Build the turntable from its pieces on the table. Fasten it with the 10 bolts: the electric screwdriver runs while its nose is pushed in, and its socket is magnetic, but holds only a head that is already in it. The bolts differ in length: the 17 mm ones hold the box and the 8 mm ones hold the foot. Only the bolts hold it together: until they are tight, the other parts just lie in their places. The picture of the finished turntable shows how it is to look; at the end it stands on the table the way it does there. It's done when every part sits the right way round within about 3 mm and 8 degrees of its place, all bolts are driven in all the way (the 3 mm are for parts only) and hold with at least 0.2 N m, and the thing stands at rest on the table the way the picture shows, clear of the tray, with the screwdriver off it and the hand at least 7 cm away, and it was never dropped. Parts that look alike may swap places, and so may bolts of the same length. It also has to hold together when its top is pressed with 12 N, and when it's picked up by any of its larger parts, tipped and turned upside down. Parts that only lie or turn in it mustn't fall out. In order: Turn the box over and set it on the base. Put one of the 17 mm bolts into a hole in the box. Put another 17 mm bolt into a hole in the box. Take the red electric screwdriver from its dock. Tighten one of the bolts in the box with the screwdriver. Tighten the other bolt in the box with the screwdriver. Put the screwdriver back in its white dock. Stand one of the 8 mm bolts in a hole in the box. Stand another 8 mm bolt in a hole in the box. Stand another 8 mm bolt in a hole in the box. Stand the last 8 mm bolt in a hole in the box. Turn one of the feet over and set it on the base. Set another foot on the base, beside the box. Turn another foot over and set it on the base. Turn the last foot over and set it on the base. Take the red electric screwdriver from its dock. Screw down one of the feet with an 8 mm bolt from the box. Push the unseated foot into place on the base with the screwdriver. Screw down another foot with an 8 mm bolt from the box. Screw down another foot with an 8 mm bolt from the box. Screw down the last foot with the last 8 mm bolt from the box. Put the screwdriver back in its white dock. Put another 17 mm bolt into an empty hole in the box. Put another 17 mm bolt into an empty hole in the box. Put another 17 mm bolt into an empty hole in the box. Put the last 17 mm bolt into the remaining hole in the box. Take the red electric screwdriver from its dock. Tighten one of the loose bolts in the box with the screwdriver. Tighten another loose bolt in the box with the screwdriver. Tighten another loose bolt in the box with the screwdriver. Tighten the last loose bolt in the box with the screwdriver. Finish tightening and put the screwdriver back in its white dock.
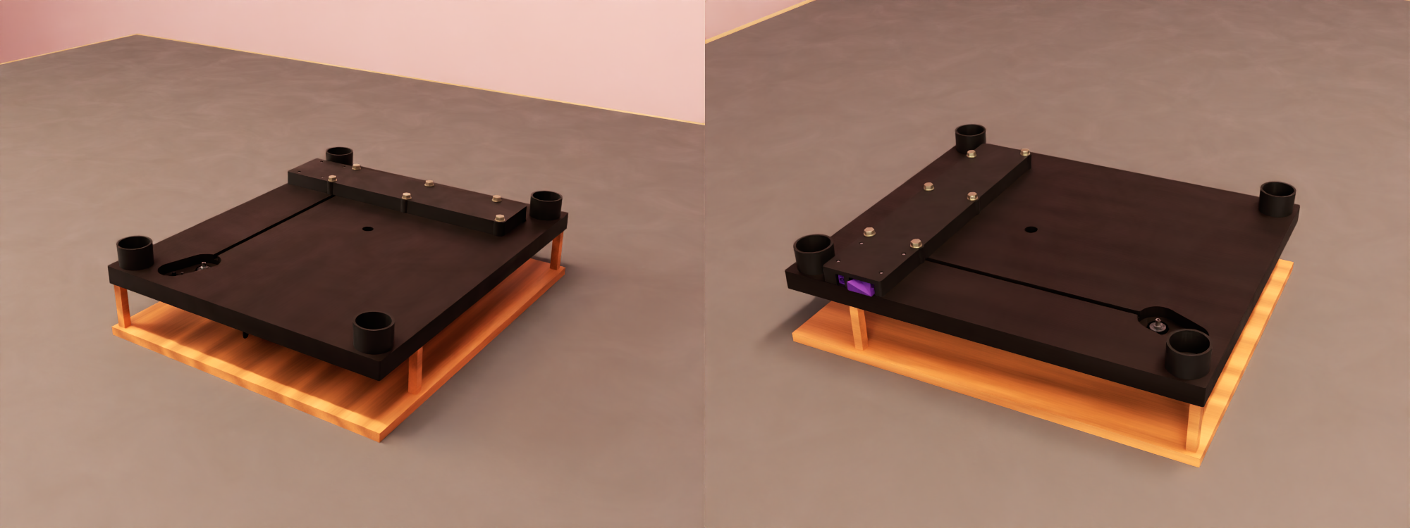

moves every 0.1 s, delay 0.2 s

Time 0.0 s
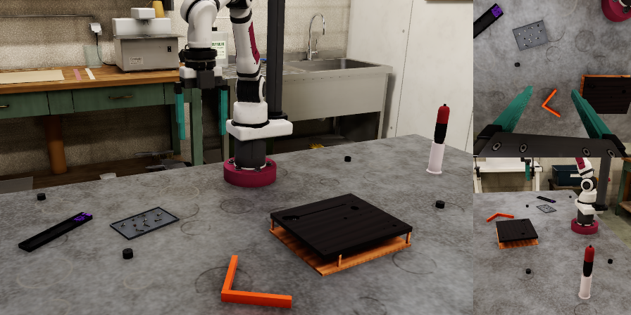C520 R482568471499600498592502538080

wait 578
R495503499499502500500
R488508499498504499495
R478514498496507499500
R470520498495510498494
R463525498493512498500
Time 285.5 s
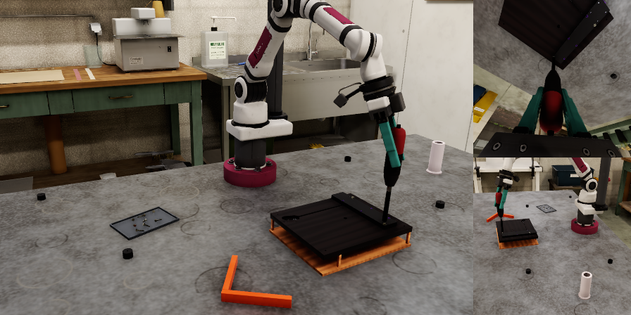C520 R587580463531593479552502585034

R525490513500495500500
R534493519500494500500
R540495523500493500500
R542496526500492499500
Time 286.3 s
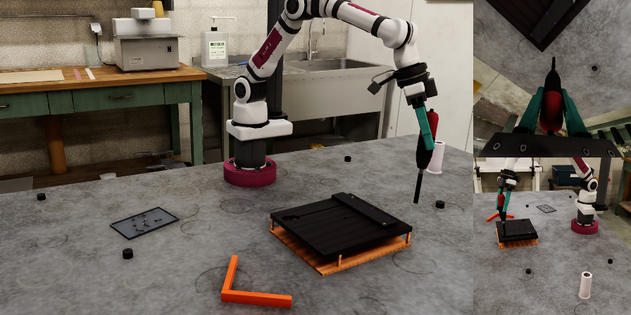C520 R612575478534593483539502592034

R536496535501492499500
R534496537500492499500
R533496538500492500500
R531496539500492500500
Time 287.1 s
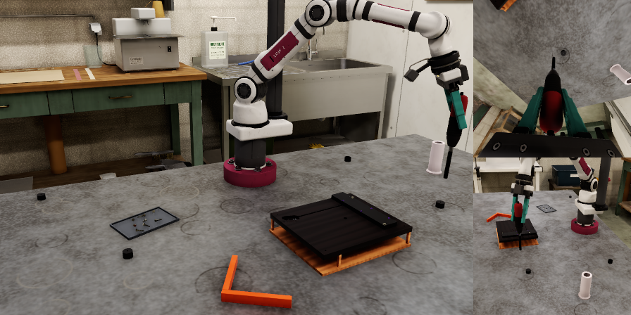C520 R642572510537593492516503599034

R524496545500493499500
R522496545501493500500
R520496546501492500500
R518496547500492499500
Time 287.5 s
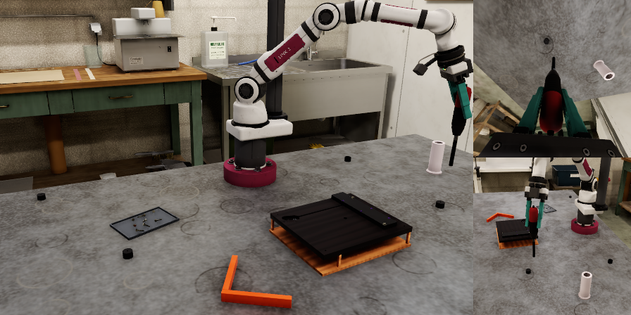C520 R654571530538592496505503600034

R516496548500493499500
R515495548501493499500
R513495548501493500500
R511495548500493500500
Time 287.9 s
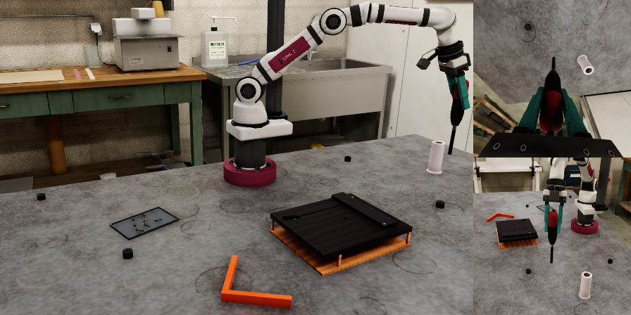C520 R662569550538592500493503600034

R510497547500493499500
R508500544501493499500
R506504537501494500500
R504512525
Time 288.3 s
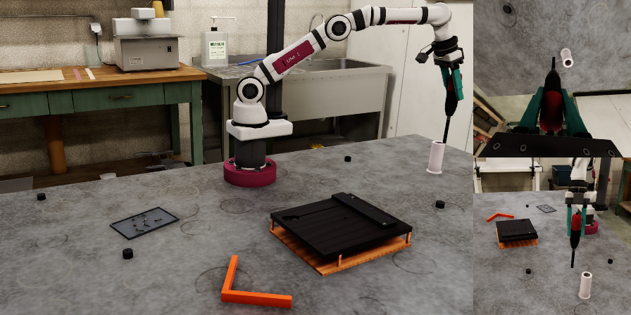C520 R667568572538592504483503599034

R502521514500498499500
R500528505
R498532500
R499532499
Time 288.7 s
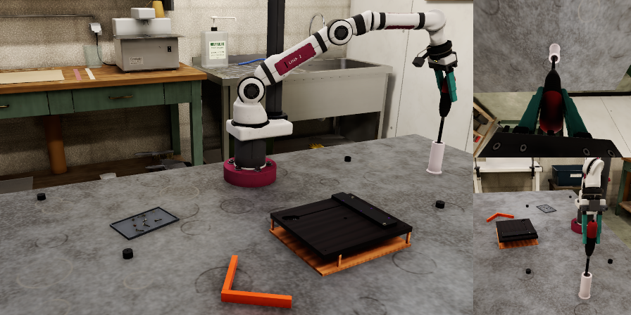C520 R669573584538592507477502597034

R499529499
R499521499
R499512499
R500505499
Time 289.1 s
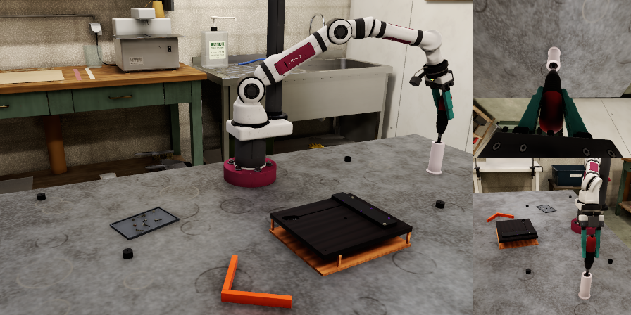C520 R669588584539592507477502597034

R500501500
hold
hold
hold
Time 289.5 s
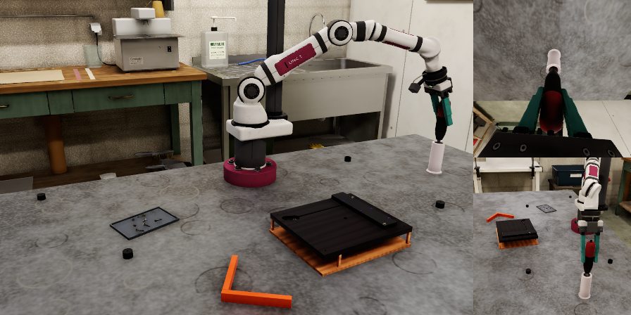C520 R669591584538592507477502597034

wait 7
R500500500
R500502500
R500503500
R500503500
R500504500
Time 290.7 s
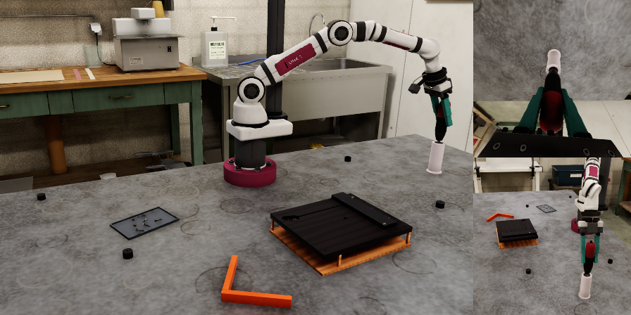C520 R669592584538592507477502597034

R500504500
R500504500
R500504500
R500503500
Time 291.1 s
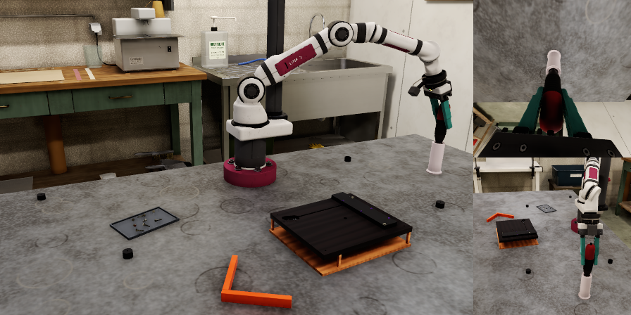C520 R669594584538592507477502597034

R500502500
R500502500
hold
hold
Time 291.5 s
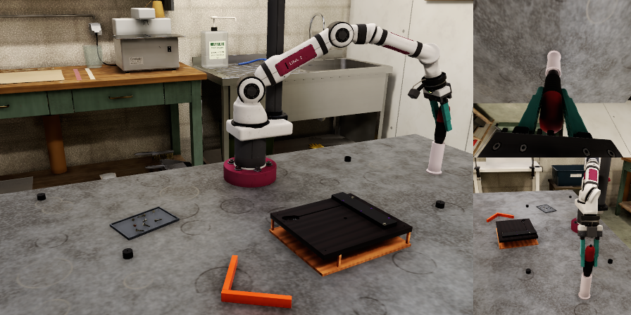C520 R669596584538592507477502597034

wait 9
R500500500500500500518
hold
hold
hold
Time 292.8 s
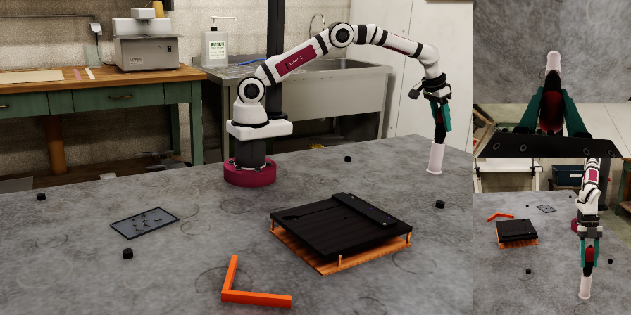C520 R669596584538592507477502597041

hold
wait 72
R500498500
R500493500
R500486500
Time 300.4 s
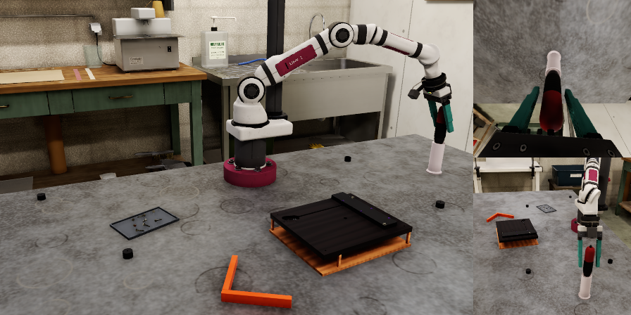C520 R669596584538592507477502597052

R499478500
R499473500
R500470500
R500469500
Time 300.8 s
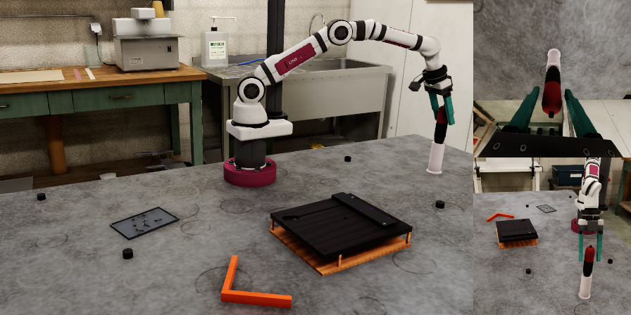C520 R669588584538592507477502597052

R500469500
R500470498501500500503
R500473494501501501500
R499481485500503501500
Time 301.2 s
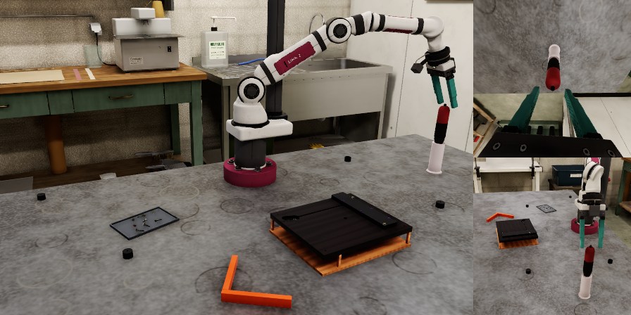C520 R668575584538592507477502597052

R497491472499506501495
R495499460500508501494
R492505453500509501500
R490508450499510502500
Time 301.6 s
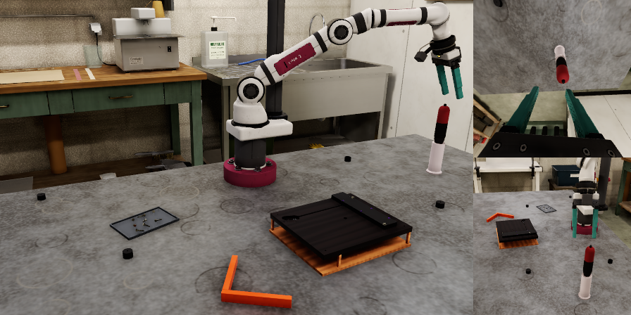C520 R668568575537593505483502599055

R488510448499511502500
R486509449499511502497
R484509451500511502507
R482509453500511502500
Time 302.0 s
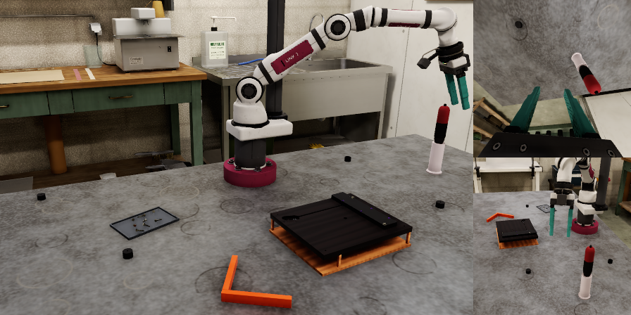C520 R663571552536593499498501600046

R479508452499511502500
R477508452499511502500
R475509454500511502500
R474510455500511502496
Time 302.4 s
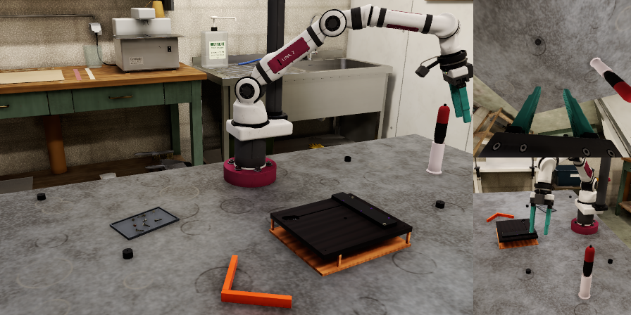C520 R655575531533594494515501599046

R473509456499511502500
R471509456500512503495
R469509458500512503500
R468509460500511502500
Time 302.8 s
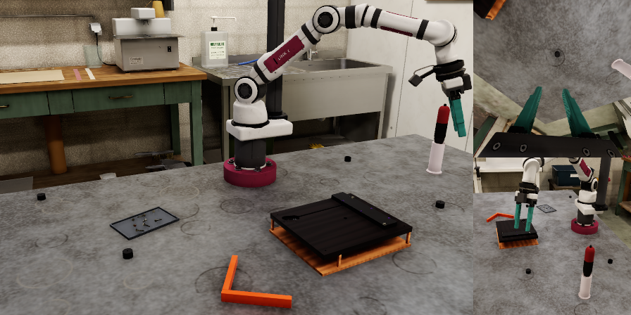C520 R643579510530595489531501595041

R466509461500511502500
R464509462500512502497
R463509465500512502507
R461509466500511503500
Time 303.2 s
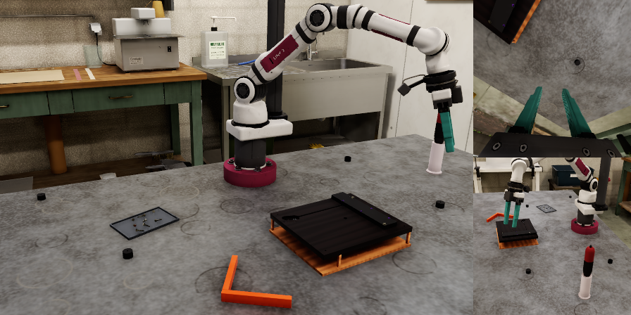C520 R628583492525596486547501588038

R459509467501511503500
R457508468501512502500
R456508470500512502500
R456508473500512502496
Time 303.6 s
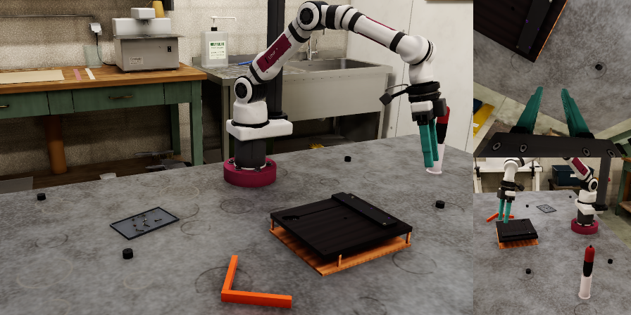C520 R611587477520597483562501579038

R454509474501512502500
R454509476501512502495
R454509479501512502500
R453509482501512502500
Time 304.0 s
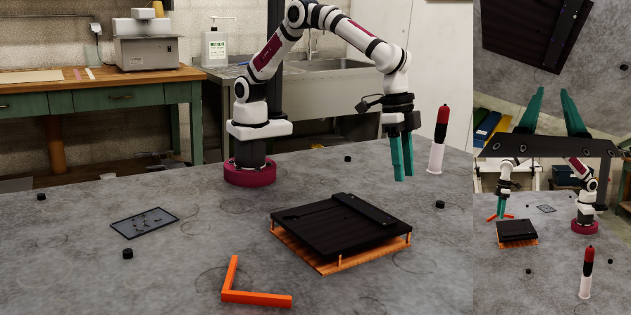C520 R590591465515597482575501566033

R452509483501513502500
R450509485502513502497
R449510487502512502507
R449510489501512502500
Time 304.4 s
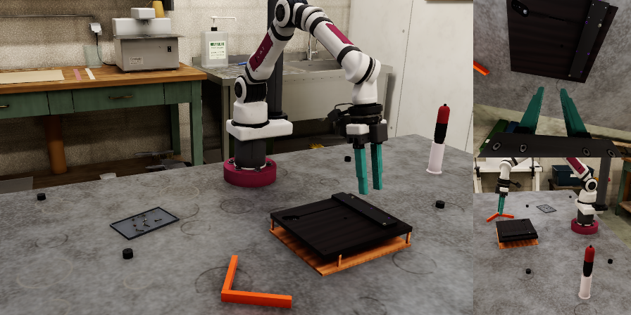C520 R569595457510598481586501551030

R449511492501513502500
R449511494502513502497
R449511496502513502500
R449511499502513502496
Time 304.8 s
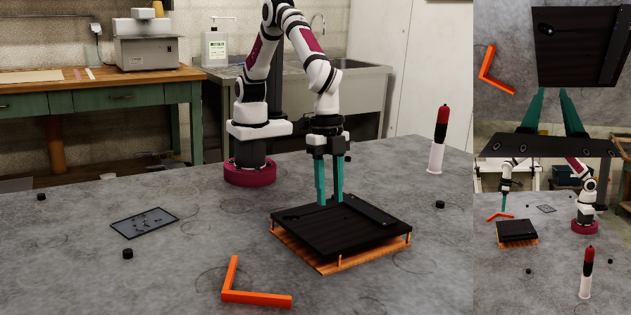C520 R547600452505598482594501534030

R449511502502513502500
R449511504502513501500
R449511506502514501500
R449511509502514501500
